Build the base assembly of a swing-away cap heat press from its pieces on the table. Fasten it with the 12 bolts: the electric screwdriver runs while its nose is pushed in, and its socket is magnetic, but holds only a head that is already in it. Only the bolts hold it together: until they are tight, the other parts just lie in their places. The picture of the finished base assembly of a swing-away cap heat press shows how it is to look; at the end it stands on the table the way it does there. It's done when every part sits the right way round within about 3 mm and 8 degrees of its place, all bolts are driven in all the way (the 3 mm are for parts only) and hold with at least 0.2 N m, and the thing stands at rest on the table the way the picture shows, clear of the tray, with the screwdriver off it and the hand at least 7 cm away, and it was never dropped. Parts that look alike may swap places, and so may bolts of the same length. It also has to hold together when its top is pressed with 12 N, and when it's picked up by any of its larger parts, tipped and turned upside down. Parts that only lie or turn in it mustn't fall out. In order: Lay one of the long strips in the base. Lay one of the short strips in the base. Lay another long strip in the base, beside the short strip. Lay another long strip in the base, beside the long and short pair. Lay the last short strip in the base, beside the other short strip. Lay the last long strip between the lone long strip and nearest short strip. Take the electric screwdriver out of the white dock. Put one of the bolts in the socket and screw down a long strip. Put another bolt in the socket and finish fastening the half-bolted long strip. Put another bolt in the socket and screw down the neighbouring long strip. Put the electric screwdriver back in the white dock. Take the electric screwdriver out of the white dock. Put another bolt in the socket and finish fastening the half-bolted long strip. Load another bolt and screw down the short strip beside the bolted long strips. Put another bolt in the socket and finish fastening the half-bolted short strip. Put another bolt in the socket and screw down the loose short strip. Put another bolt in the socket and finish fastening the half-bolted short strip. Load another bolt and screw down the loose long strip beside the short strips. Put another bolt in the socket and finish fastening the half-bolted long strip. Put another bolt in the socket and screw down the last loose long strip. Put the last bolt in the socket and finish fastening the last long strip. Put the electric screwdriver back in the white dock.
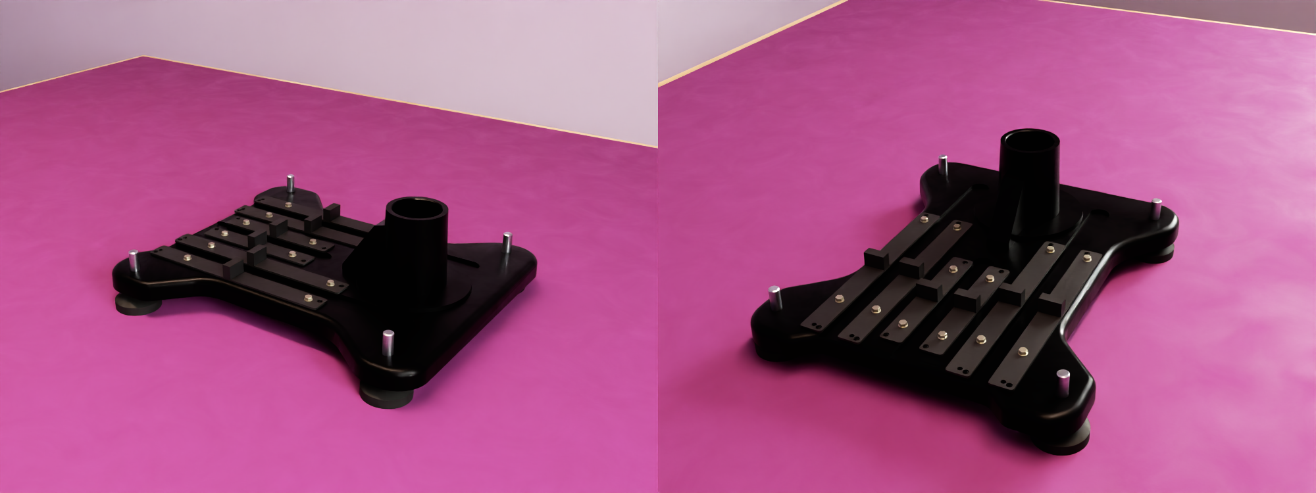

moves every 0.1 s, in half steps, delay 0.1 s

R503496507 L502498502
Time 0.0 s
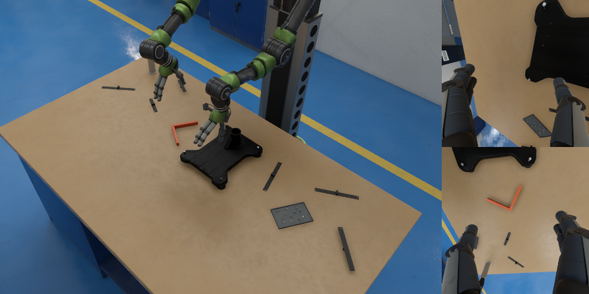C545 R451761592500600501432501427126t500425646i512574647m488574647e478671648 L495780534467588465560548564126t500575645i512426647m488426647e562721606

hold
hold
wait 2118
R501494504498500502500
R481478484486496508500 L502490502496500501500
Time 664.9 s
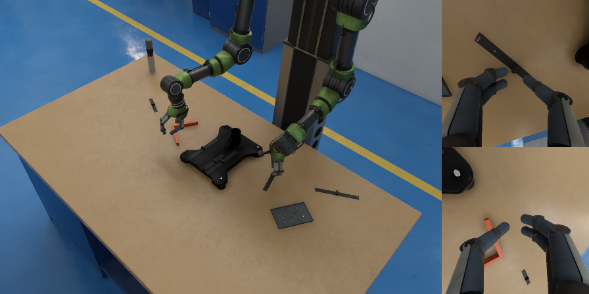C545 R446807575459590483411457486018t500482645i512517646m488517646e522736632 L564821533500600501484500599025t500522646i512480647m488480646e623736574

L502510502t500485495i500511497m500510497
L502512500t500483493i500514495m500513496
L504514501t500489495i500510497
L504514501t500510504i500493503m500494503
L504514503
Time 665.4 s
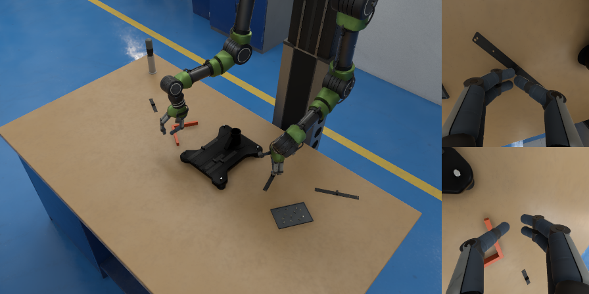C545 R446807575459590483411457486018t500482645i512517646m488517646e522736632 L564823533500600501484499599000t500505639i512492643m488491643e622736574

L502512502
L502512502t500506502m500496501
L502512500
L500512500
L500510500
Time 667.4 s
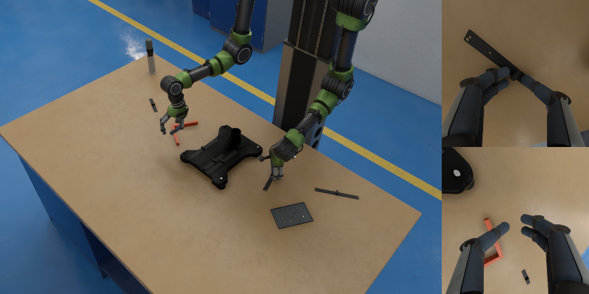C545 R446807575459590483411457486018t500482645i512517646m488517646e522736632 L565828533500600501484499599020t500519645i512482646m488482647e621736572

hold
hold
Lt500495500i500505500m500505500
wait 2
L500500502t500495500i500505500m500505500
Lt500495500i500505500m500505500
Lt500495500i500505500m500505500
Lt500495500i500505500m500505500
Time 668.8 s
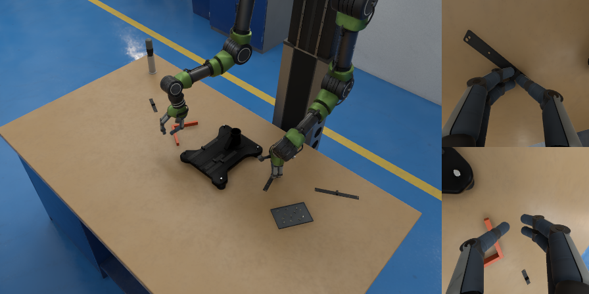C545 R446807575459590483411457486018t500482645i512517646m488517646e522736632 L565828533500600501484499599000t500509645i512490647m488494646e621736572

Li500511495m500506497
hold
Lt500491496
Li500511496
hold
hold
hold
hold
hold
hold
hold
Li500512495
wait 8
L502496502
L502486502
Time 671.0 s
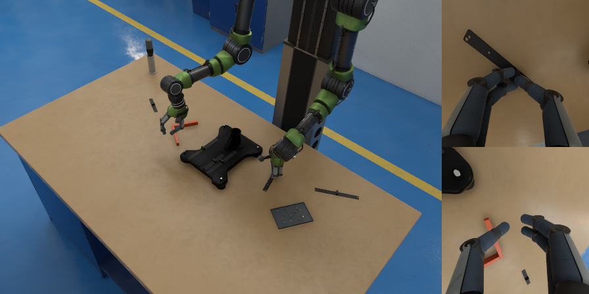C545 R446807575459590483411457486018t500482645i512517646m488517646e522736632 L565828533500600500484500599000t500507644i512491646m488498644e621736572

L500472500
L496466499500502502500
L492466499t500492497
L486468499499506504500
L480468498501508506500
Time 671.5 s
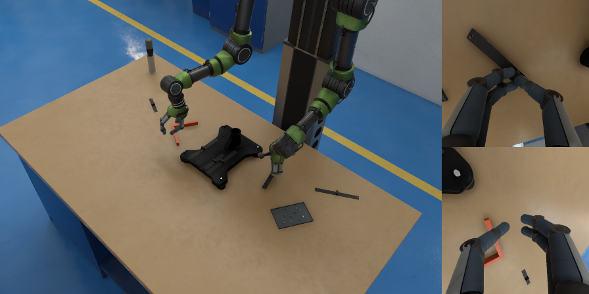C545 R446807575459590483411457486018t500482645i512517646m488517646e522736632 L564823533499600500485500599000t500507644i512491646m488498644e622736574

L470468498500512508500
L462468499500514510500
L451470499500516510500i500513494
L442470497500516510500
L429474499501518506500
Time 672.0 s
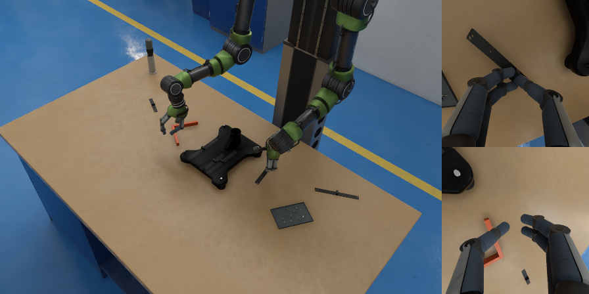C545 R446807575459590483411457486018t500482645i512517646m488517646e522736632 L557816532494600501494499600000t500507644i512491646m488498644e621736572

L417480498499516504500
L402484504500516500500
L393486508499514496500
L391486518500512492500
L394486523500508492500
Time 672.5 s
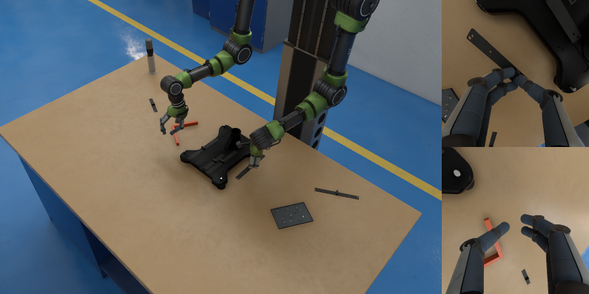C545 R446807575459590484411457486018t500482645i512517646m488517646e522736632 L537812532492600501506499600000t500507644i512491646m488498644e610737562

L407488527500506492500
L424492526499504494500
L447498522499504496500
L464504516499502496500
L480512508
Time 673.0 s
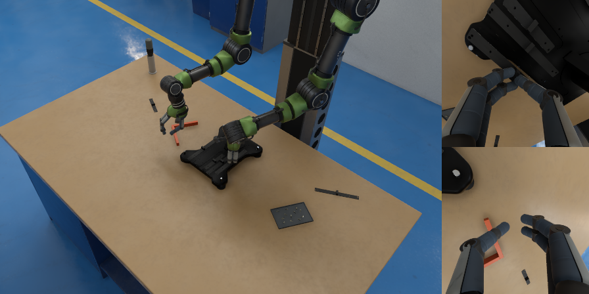C545 R446807575459590483411457486018t500482645i512517646m488517646e523736632 L518811538499600500511500599000t500507644i512491646m488498644e593734555

L489516504
L500514502
hold
L502502500
hold
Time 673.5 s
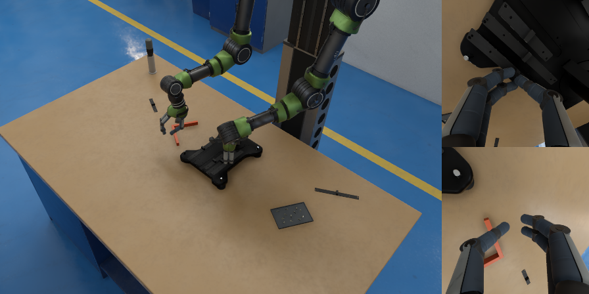C545 R446807575459590483411457486018t500482645i512517646m488517646e523736632 L515813539500600500512500599000t500507644i512491646m488498644e589733554

hold
hold
hold
hold
hold
hold
hold
hold
hold
hold
hold
Li500514494
hold
hold
hold
hold
hold
hold
hold
hold
hold
hold
hold
hold
Lt500493497
Li500514493
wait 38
Li500514493
hold
hold
hold
hold
hold
hold
hold
hold
hold
hold
hold
hold
hold
hold
hold
hold
hold
hold
hold
Lt500493498
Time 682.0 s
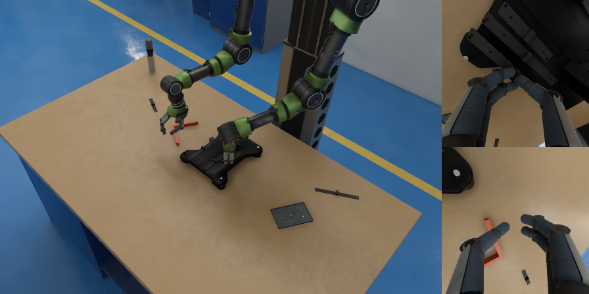C545 R446807575459590483411457486018t500482645i512517646m488517646e523736632 L515814539500600500512500599000t500507644i512491646m488498644e589733554

hold
hold
Lt500492497i500514493m500504499
hold
Li500515493
hold
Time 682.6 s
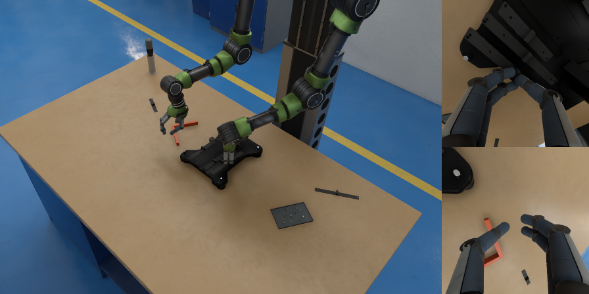C545 R446807575459590483411457486018t500482645i512517646m488517646e523736632 L515814539500600500512500599000t500508645i512492646m488499644e589733554

Lt500491496
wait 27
Li500514493
hold
hold
hold
hold
hold
hold
hold
hold
hold
hold
hold
hold
hold
hold
hold
hold
Li500514494
hold
hold
hold
hold
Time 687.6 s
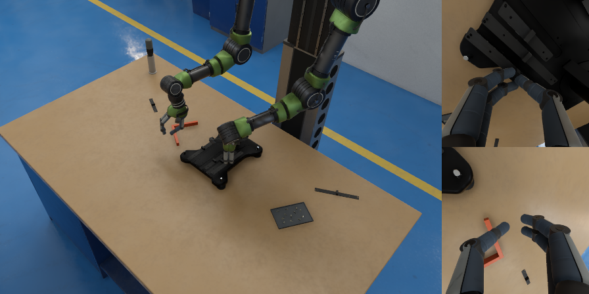C545 R446807575459590483411457486018t500482645i512517646m488517646e523736632 L515814539500600500512500599000t500508645i512492646m488499644e589733554

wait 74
L502500502498500502500
L502506502497496506500
L501510504495494507500
L502512502495494507500
L502512502
L502512500
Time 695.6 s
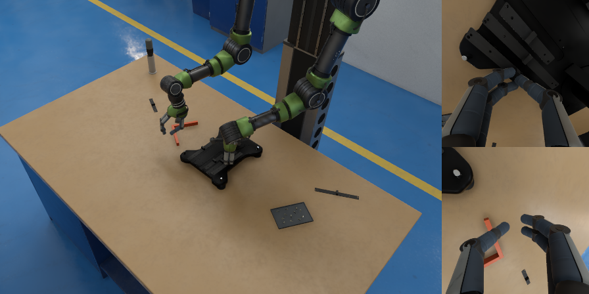C545 R446807575459590483411457486018t500482645i512517646m488517646e523736632 L515816539497600497509503600000t500508645i512492646m488499644e591734555

L502512500
L502512500
L502510500
L502508500
L502506500
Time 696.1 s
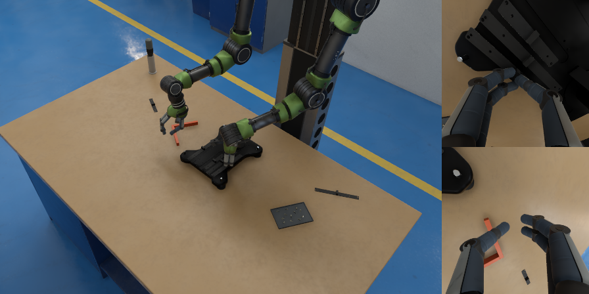C545 R446807575459590483411457486018t500482645i512517646m488517646e523736632 L514818539496600497508504600000t500508645i512492646m488499644e591734555

L502506502
L502504502
L502504502t500491496
hold
L502504500
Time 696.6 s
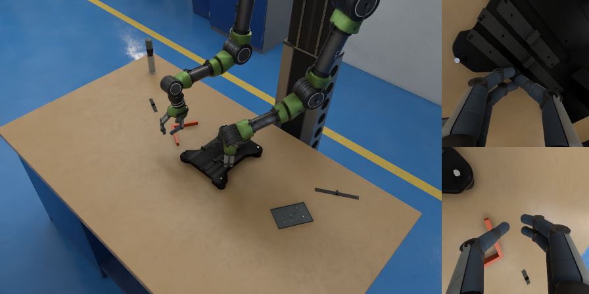C545 R446807575459590483411457486018t500482645i512517646m488517646e523736632 L514820539496600497508503600000t500507645i512491647m488499644e590734554

Li500515493
L502498500
hold
hold
hold
hold
hold
hold
hold
hold
hold
hold
hold
hold
hold
hold
hold
hold
hold
hold
hold
hold
hold
hold
hold
hold
hold
Lt500492497
hold
hold
hold
hold
hold
hold
hold
hold
hold
hold
hold
hold
hold
hold
hold
hold
Li500515492
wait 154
Lt500494498i500511495m500502499
Lt500498500i500503499m500501500
Lt500501500i500499500m500499500
Lt500502500i500498500m500498500
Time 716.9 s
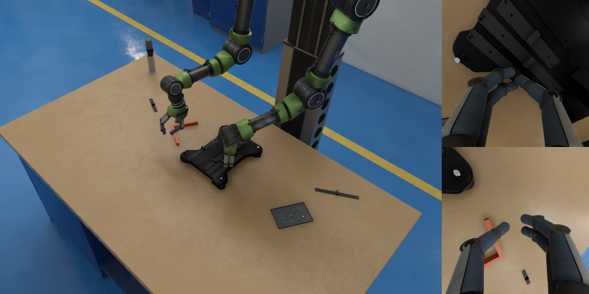C545 R446807575459590483411457486018t500482645i512517646m488517646e523736632 L514819539496600497508503600000t500508645i512490647m488499644e590734554

Lt500504500i500497500m500496500
Lt500505500i500496499m500494500
L502500500t500510500i500492499m500488501
Lt500511500i500494500m500489502
Lt500510500i500497500m500491502
Lt500507500
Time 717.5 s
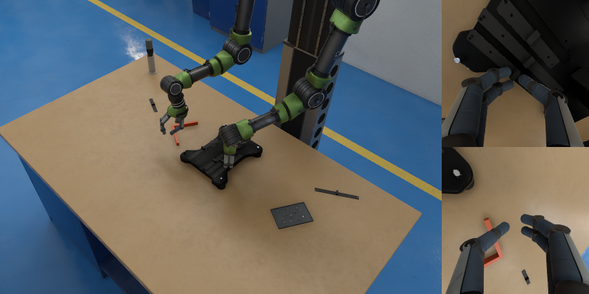C545 R446807575459590483411457486018t500482645i512517646m488517646e523736632 L514819539496600497508504600013t500516645i512483646m488489645e590734554

Lt500505501m500497501
Lt500503501
Lt500501501
hold
Lt500500501
Lt500499501
hold
Lt500498500
Lt500498500
Lt500498500
Lt500498500
Lt500498500
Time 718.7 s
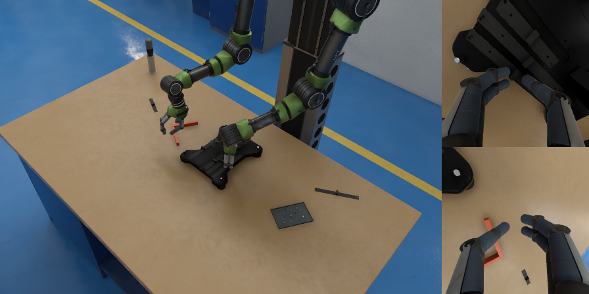C545 R446807575459590483411457486018t500482645i512517646m488517646e523736632 L514819539496600497508503600019t500519646i512483646m488484646e590734554

Lt500497500
hold
hold
hold
hold
hold
hold
hold
hold
hold
Lt500500499
hold
hold
Lt500501500
hold
hold
Lt500501501
hold
hold
hold
hold
hold
hold
Lt500502501
hold
hold
hold
hold
hold
hold
hold
hold
hold
hold
Lt500502500
hold
hold
Lt500503501
hold
hold
hold
hold
Lt500502501
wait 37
Lt500501500
hold
hold
hold
hold
Lt500502501
hold
hold
hold
hold
hold
hold
hold
hold
hold
hold
hold
Lt500501501
hold
hold
hold
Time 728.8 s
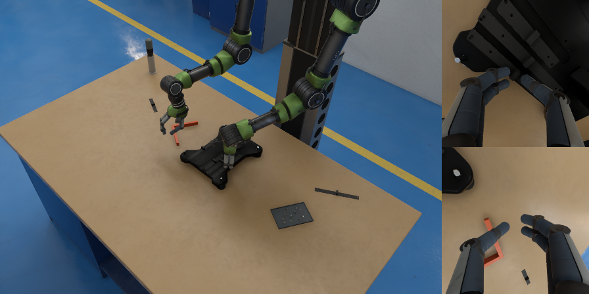C545 R446807575459590483411457486018t500482645i512517646m488517646e523736632 L514819539496600497508503600018t500518645i512483646m488484646e590734554

hold
hold
hold
hold
hold
Lt500502500
hold
hold
hold
hold
Lt500502501
hold
hold
hold
hold
hold
hold
hold
hold
hold
hold
hold
hold
hold
hold
hold
hold
hold
Lt500501501
hold
hold
hold
hold
hold
Lt500502500
hold
hold
hold
hold
hold
hold
hold
hold
hold
hold
hold
hold
hold
hold
hold
hold
Lt500502501
hold
hold
hold
hold
hold
hold
hold
hold
hold
Lt500501501
hold
hold
hold
hold
hold
hold
Lt500502500
hold
hold
hold
hold
hold
hold
hold
hold
hold
hold
hold
hold
hold
hold
hold
hold
hold
hold
hold
Lt500502501
hold
hold
hold
hold
hold
Lt500501501
hold
hold
hold
hold
hold
hold
Lt500502500
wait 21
Lt500501501
hold
hold
hold
Lt500502501
hold
hold
hold
hold
hold
Lt500502500
hold
hold
hold
hold
hold
hold
hold
hold
R499500506502498500500 L502492498
R491506515504492503500 L505476495
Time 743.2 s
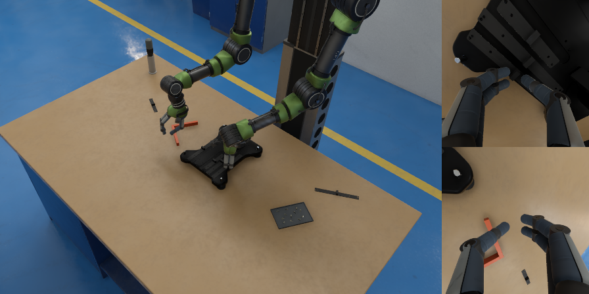C545 R446807575459590483411457486018t500482645i512517646m488517646e523736632 L514819539496600497508503600018t500518645i512483646m488484646e590734554

R483510523506484503500 L516464483500494500500t500500501
R480514531507480505500 L534464460502488500500t500499500
R480514533507478505500t500497500i500503500m500504500 L553476437504482501500t500502499i500497500m500496500
R481516533507478503500 L572490420506476501500t500502499
R481514533509478504500 L587500415508472501500
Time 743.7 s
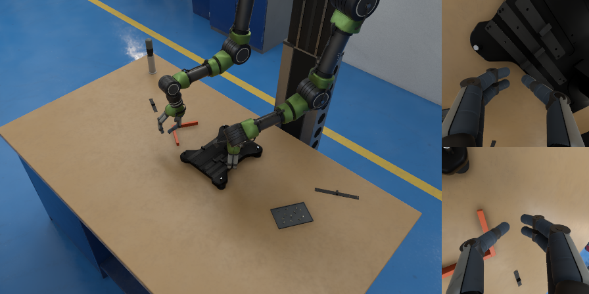C545 R443810580459589482414456475019t500481645i512518646m488517646e522736632 L519814533496600498502502600019t500519646i512482646m488483647e595735555

R481514533509480504500 L597506417508470500500
R483512535510480502500 L604510424508468500500
R483512535508480501500 L607512431506466501500
R483510535508480501500 L612512438506464501500
R485510536508482501500 L618514445506464501500
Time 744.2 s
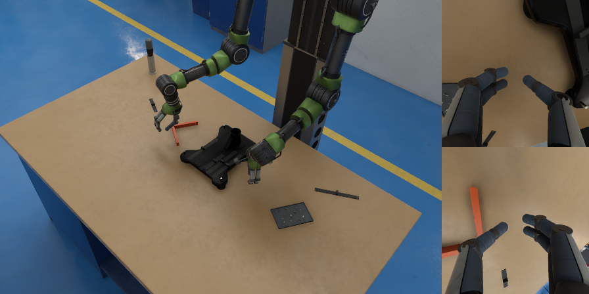C545 R438813588461590481420456458024t500479645i512520646m488520646e520736632 L540815515495600504479495598025t500521645i512480646m488480647e605736555

R485510534510482500500 L621512454506462501500
R487508534510482500500 L621512462506460501500
R487508534510482500500 L615510471506458501500
R489508535508482500500 L606508479504460499500
R489508535509484498500 L596508488503460496500
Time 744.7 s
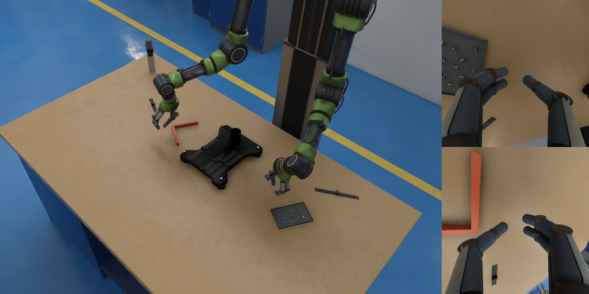C545 R435816595463591482427460445024t500479645i512520646m488521647e518736632 L566818505491599507452489587025t500521645i512480646m488480647e612737561

R491508535509484498500 L581506491503462494500
R491506535511484498500 L571506491501462492500
R493506537511484498500 L559504489502462490500
R493506535509484496500 L555504488502464488500
R495508536509484496500 L556502486502464490500
